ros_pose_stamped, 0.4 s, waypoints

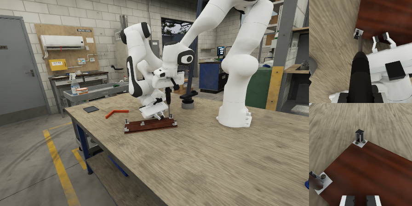R 324 24 790, 0 83 -55, 100 0 0, 14. L 272 47 958, -10 -24 -96, 94 -34 -2, 28. Camera 923 667 1168, -62 -72 -30, -74 67 -7
right_pose: {position: {x: 0.3236, y: 0.0241, z: 0.7903}, orientation: {x: -0.622, y: -0.624, z: -0.336, w: 0.333}}
right_gripper: {position: 0.0138}
left_pose: {position: {x: 0.2721, y: 0.0472, z: 0.9584}, orientation: {x: 0.811, y: 0.570, z: -0.113, w: 0.069}}
left_gripper: {position: 0.0283}

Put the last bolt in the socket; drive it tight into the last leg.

right_pose: {position: {x: 0.3226, y: 0.0234, z: 0.7864}, orientation: {x: -0.624, y: -0.625, z: -0.333, w: 0.332}}
left_pose: {position: {x: 0.2720, y: 0.0472, z: 0.9568}, orientation: {x: 0.811, y: 0.570, z: -0.113, w: 0.070}}
left_gripper: {position: 0.0000}
